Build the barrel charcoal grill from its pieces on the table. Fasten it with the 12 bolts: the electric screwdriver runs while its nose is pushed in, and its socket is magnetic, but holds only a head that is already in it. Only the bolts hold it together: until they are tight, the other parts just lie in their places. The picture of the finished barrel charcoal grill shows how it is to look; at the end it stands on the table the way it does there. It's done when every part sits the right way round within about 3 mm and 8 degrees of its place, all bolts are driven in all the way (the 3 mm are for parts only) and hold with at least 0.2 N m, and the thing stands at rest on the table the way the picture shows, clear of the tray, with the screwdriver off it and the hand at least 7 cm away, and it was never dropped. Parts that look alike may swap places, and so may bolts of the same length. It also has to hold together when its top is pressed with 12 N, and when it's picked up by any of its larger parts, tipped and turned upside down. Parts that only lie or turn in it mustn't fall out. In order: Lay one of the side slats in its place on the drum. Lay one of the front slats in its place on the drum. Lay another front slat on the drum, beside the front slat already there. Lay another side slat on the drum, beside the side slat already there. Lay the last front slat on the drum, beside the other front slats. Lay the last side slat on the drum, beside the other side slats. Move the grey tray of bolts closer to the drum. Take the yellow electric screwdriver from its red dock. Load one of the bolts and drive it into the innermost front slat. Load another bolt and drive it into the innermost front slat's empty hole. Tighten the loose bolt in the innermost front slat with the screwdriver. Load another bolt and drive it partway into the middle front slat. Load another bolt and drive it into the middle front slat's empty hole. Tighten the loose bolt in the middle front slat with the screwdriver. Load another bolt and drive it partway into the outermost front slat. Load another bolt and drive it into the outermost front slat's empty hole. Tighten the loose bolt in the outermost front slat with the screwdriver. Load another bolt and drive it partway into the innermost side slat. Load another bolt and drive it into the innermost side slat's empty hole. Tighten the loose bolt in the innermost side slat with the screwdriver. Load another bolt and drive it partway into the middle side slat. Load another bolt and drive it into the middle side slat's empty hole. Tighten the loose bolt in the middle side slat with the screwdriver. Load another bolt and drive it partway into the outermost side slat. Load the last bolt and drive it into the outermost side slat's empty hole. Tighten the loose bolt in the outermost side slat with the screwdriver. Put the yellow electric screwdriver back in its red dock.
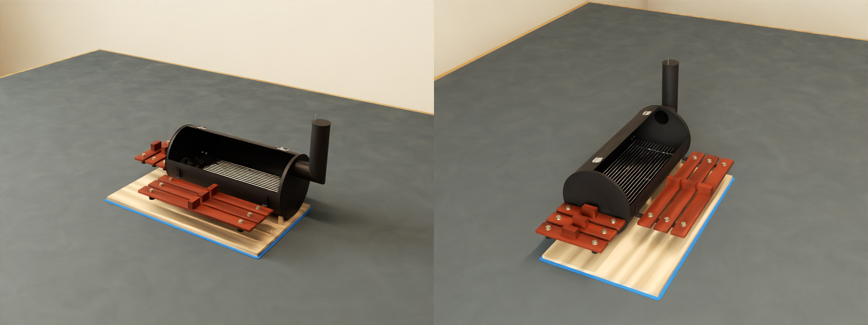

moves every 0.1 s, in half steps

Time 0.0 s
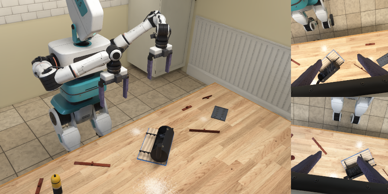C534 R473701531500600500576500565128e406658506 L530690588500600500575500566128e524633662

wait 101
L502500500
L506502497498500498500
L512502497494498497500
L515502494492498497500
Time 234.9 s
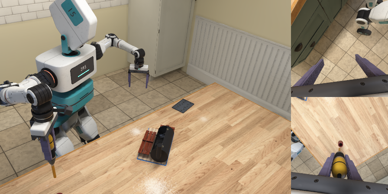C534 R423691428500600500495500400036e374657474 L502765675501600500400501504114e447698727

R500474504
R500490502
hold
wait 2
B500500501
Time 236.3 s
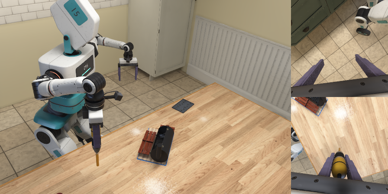C534 R469688443499600500521500402036e411652479 L479765703501600500403501477114e410702735

R532496518500494500500 L480500519500494500500 B500500568
R530498519500494500500 L480502517500494500500 B500500572
R524498517500494500500 L481502512500494502500 B500500575
R518496514 L485500510 B500500578
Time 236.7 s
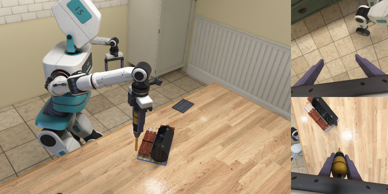C534 R508688469499600500546501411036e444652492 L451765722501600500412501452114e375702733

R513496510498498498500 L487500508500498500500 B500500580
R507496509498498498500 L488500503500498500500 B500500580
R503496506 L494500501 B500500579
R500498500 L500500500 B500500578
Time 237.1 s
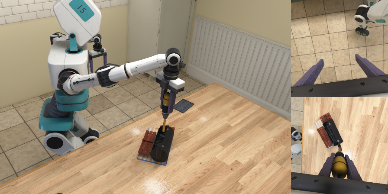C534 R539688504499600499568500426036e471652510 L418765734501600500427501431114e342703724

R498498496 L504500500 B500500575
R493496491 L508500499 B500500571
R490496485500502500500 L512500499500502500500 B500500567
R489498479500504500500 L516500500500504500500 B500500561
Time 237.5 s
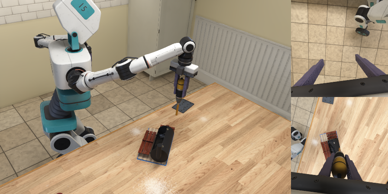C534 R557688538500600499582500443036e489652529 L390765737501600500444501417114e318702712

R489498475500504500500 L520500500500506500500 B500500555
R488498469502506500500 L522500501500506500500e517502520 B500500548
R488498465502506500500 L524500501500506500500 B500500540
R487498461500506500500 L531500502500506500500 B500500532
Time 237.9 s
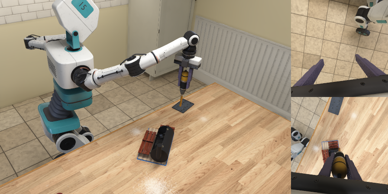C534 R563688555500600499587500451036e498652537 L376765736501600500452501412114e306702705

R487496459500508500500 L532500502500506500500 B500500524
R489498455500508500500e485498461 L533500504500506500500 B500500515
R486498453502508500500 L535500504500508500500e524492533
R487498455502508500500 L535500504500508500500 B506500500
